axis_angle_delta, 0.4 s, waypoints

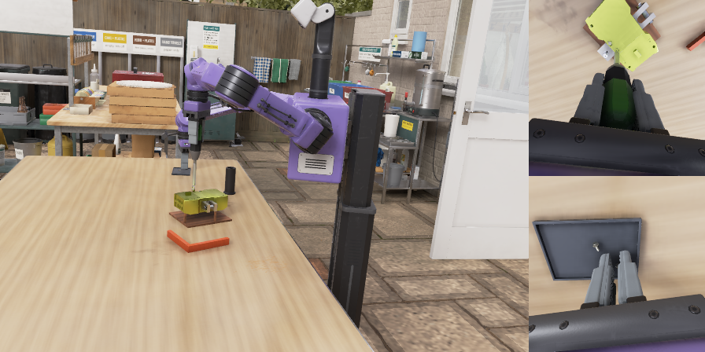R 585 -451 782, -1 0 -100, 32 -95 0, 11. L 428 112 1017, 0 0 -100, 26 97 0, 32. Base. Camera 132 1656 1320, 4 -97 -25, -100 -6 7

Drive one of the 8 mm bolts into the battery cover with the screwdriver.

right position: 0.0 0.0 -0.8; rotation: 0.22 -0.95 0.21 0.1
left position: 0.0 0.0 0.1; gripper: 2.6
base: 0.0 0.0 0.0
